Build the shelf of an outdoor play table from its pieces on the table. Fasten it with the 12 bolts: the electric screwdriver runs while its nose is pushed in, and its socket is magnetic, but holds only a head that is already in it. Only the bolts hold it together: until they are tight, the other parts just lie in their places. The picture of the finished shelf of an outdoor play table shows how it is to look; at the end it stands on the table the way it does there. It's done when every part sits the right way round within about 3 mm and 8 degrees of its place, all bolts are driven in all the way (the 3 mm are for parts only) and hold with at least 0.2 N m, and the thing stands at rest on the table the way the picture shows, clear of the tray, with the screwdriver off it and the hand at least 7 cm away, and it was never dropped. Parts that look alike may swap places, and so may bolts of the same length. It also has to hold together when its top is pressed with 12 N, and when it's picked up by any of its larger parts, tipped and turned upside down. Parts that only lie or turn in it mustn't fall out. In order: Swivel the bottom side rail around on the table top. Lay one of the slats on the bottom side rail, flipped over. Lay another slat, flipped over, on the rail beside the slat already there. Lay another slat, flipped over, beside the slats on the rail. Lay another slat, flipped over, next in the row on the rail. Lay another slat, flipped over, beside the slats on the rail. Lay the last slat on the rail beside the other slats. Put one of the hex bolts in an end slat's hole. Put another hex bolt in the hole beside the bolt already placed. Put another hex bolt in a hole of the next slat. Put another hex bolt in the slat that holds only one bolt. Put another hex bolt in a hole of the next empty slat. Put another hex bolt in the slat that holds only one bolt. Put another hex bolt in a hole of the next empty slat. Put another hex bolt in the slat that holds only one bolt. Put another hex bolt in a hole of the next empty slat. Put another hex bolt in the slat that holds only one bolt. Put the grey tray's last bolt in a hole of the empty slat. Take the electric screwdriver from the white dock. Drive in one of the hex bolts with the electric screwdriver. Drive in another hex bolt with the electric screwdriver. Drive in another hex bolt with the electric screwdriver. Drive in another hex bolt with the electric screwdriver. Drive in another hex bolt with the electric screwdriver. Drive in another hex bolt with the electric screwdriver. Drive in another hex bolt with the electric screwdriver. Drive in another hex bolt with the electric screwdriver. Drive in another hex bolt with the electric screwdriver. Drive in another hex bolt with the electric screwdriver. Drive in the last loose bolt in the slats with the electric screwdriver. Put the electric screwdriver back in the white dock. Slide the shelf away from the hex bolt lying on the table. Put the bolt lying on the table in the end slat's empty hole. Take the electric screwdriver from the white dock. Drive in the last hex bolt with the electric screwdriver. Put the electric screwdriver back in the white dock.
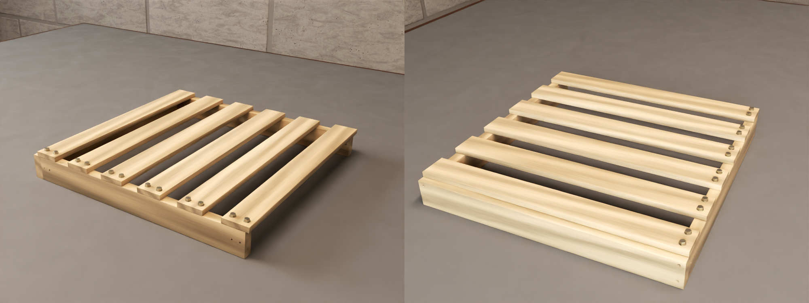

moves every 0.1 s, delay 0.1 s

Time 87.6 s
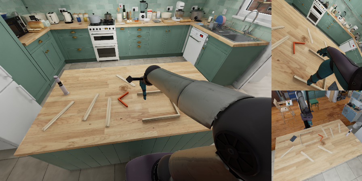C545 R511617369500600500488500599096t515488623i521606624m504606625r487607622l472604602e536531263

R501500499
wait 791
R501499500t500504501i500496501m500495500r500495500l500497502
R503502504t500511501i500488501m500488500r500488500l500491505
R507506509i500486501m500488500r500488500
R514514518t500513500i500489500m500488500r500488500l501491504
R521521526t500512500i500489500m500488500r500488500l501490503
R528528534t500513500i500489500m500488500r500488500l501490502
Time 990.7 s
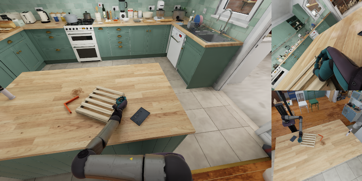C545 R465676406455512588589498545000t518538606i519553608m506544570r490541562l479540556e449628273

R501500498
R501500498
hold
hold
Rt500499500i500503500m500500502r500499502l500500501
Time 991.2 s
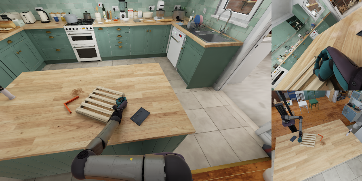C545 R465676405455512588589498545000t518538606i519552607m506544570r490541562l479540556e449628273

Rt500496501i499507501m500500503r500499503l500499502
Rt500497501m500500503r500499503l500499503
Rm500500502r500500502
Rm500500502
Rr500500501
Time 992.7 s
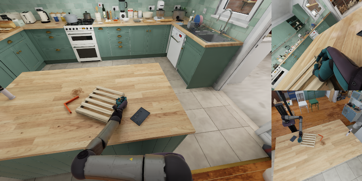C545 R465676405455512588589498545001t518535607i518559608m506544574r490540566l479539560e449628273

hold
hold
hold
hold
hold
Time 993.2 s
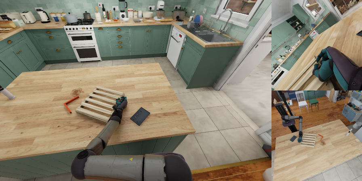C545 R465676405455512588589498545001t518535607i518559608m506544574r490540566l479539560e449628273

hold
hold
hold
hold
hold
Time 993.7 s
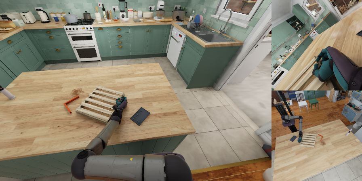C545 R465676405455512588589498545001t518535607i518559608m506544574r490540566l479539560e449628273

hold
hold
hold
hold
hold
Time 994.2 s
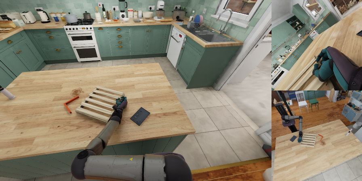C545 R465676405455512588589498545001t518535607i518559608m506544574r490540566l479539560e449628273

hold
hold
hold
hold
hold
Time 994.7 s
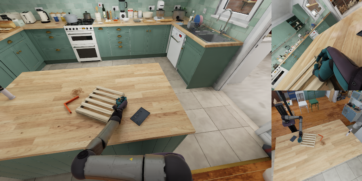C545 R465676405455512588589498546001t518535607i518559608m506544574r490540566l479539560e449628273

hold
hold
hold
hold
hold
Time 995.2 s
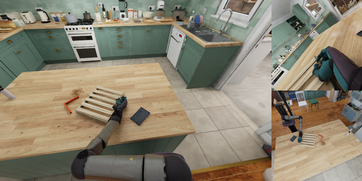C545 R465676405455512588589498545001t518535607i518559608m506544574r490540566l479539560e449628273

hold
hold
hold
hold
hold
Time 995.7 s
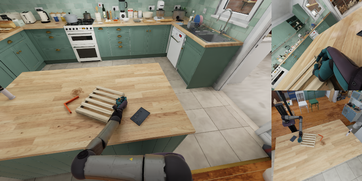C545 R465676405455512588589498545001t518535607i518559608m506544574r490540566l479539560e449628273

hold
hold
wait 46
R502499499499498499500
R503498499498496499500
R505497498496493497500
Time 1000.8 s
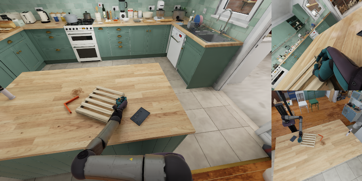C545 R466676405454513588588498547001t518535607i518559608m506544574r490540566l479539560e450629272

R508496497495491496500
R510496497494490495500
R512496497493488494500e497464522
R513497497490483492500e499434545
R513498495488479490500e508420560
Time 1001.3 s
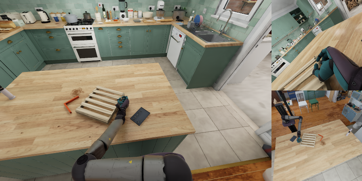C545 R469675404443524579581496559001t518535607i518559608m506544574r490540566l479539560e449623276

R513499494487474488500e517427563
R514498493487471486500
R516499493488468484500
R517497493489467482500e523478544
R518498493491466481500
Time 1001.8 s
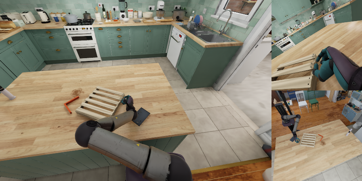C545 R474676401426549545550496587001t518535607i518559608m506544574r490540566l479539560e457601300

R518499493493466480500e518501533
R517499493496466480500
R517500493498466480500
R516500493500466480500e512516524
R516500492502465481500
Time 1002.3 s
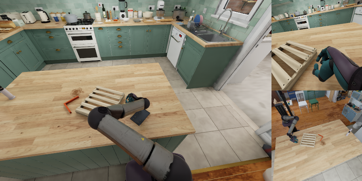C545 R481676396433574503499496600001t518535607i518559608m506544574r490540566l479539560e464602313

R515501491504465482500
R516501491505465483500e510521516
R515501490507466485500
R515501490508465486500
R515500489510465488500e508518511
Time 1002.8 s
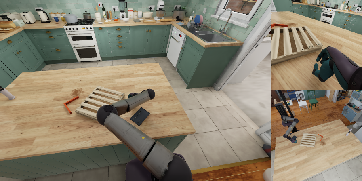C545 R488678392458589481452496588001t518535607i518559608m506544574r490540566l479539560e468609319

R515501489510465489500
R515502488511465491500e508511510
R515503488511464493500e511494512
R516503488512464495500e514480513
R517504487511464496500e516472514
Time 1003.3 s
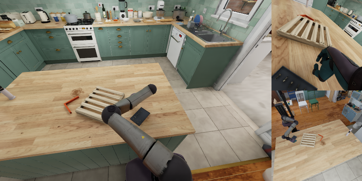C545 R496679386487597481410497544001t518535607i518559608m506544574r490540566l479539560e472612324

R517504486511463497500e518470513
R518503486510463499500e520470512
R518503487510462500500e524470512
R519504487508462501500e526472511
R518502488507464501500e527473509
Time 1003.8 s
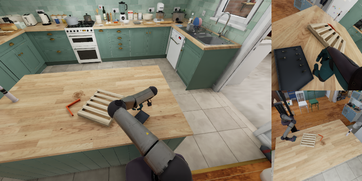C545 R502688383497600493401496489001t518535607i518559608m506544574r490540566l479539560e478605332

R517502489505468501500e524480507
R513502492503475501500
R509502495501483500500
R505501497500490500500
hold
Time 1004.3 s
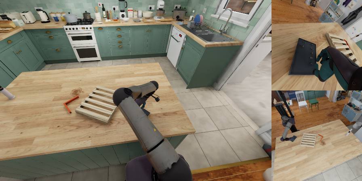C545 R509683378497600499413497451001t518535607i518559608m506544574r490540566l479539560e486593333

hold
R501500499
hold
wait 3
R501500499e501497502
hold
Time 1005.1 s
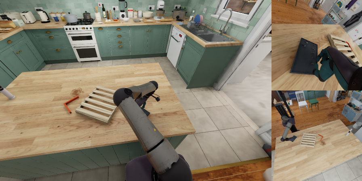C545 R510683378498600498415497448001t518535607i518559608m506544574r490540566l479539560e486594333

Re502493504
hold
Re502491506
Re502491506
hold
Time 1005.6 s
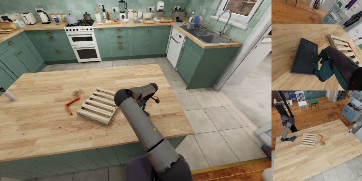C545 R511686379498600498414497449001t518535607i518559608m506544574r490540566l479539560e488593336

Re501492505
R501500499
hold
R501499499
hold
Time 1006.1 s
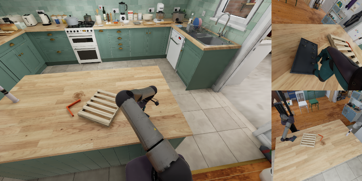C546 R509700375498600498415497448001t518535607i518559608m506544574r490540566l479539560e487605334

hold
hold
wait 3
Re504495502
Re513484504
Re523473507
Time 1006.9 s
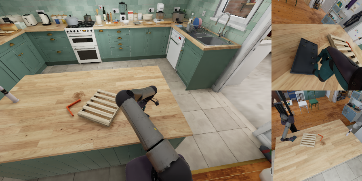C546 R509699375498600498415497448001t518535607i518559608m506544574r490540566l479539560e487604334

Re530468507
Re533468507
Re535471507
Re537474506
Re538477506
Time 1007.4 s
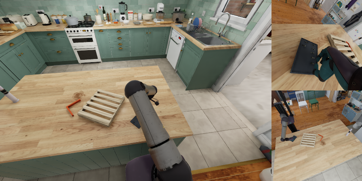C546 R509699375498600498414497448001t518535607i518559608m506544574r490540566l479539560e503589337

Re539481505
Re539483504
Re538487504
hold
Re515496501
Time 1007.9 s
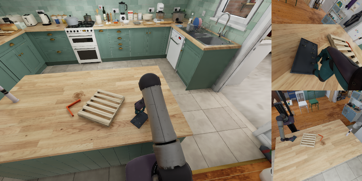C546 R509699375498600498414497448001t518535607i518559608m506544574r490540566l479539560e518582338

hold
hold
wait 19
R501501499
R501502498
R502505496500501500500
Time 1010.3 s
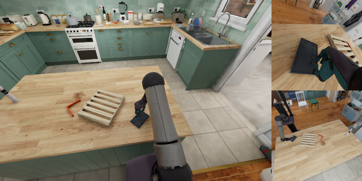C545 R509695378498600498414497448001t518535607i518559608m506544574r490540566l479539560e520578342

R502507495
R502508495501502500500
R501508496
R501506498
R501505499
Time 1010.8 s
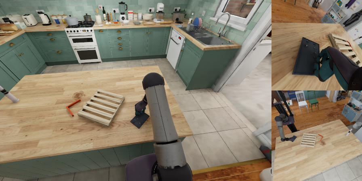C545 R509699377498600499413498450001t518535607i518559608m506544574r490540566l479539560e520579342

hold
R501501500
R501500500
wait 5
Rt500504500i501495500
hold
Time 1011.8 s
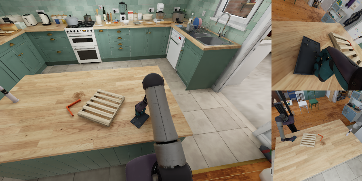C545 R510700377498600499413498450001t518535607i518559608m506544574r490540566l479539560e520579343

Rt500504500i501495500
Ri500496499
Rt500503500
Rt500501500i500499500
Rt500501498i501498498m500500499r500500499l500500499
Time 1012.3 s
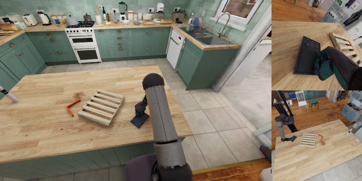C545 R510700377498600499413498450000t518539607i519553608m506544574r490540566l479539560e520579343

Rt500502498i501497498m500500497r500500497l501500497
R500500499i501496498
Ri500497499m500500497r500500497l501500497
Rm500500497r500500497
R501499499m500500497r500501498l500501498
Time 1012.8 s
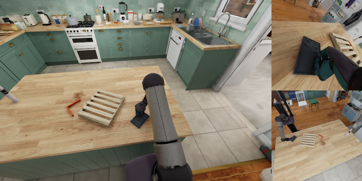C545 R510700377498600499413498450000t518539606i520552608m506544571r490540563l479539557e520579343

Rm500500497
R501497499r499501499
R501495499l500501499
R501492499
R501490500
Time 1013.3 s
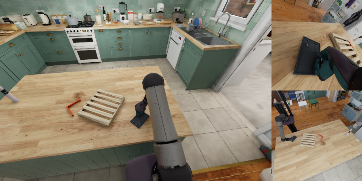C545 R510699377498600499413498450000t518539606i519552608m507544567r490541560l479540555e520579342

R500491500
R500495499
hold
hold
hold
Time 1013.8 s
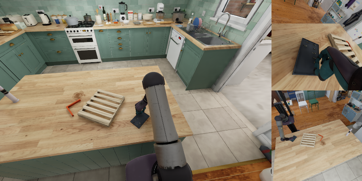C545 R510697377498600499413498450000t518539606i519552608m507544567r490541560l479541554e520577341

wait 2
R501499500
R501497501500502500500
R502495504500506500500
R503493509500513500500
R504492515500521500500
R505494521500528501500
R506496525500533501500
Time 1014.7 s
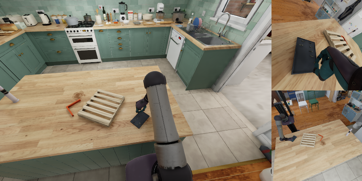C546 R511698379497600499404497471000t518539606i519552608m507544567r490541560l479541554e522579338

R507498527500536500500
R507499527500537500500
R507501526501537500500e508495498
R507502526501536500500
R507504526501536500500
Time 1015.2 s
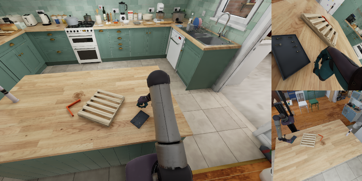C545 R513694393497600501402497521000t518539606i519552608m507544567r490541560l479541554e525574340

R507506525501534500500
R506508522501530500500
R505510517500525500500
R503510512500517500500
R501509507501510500500
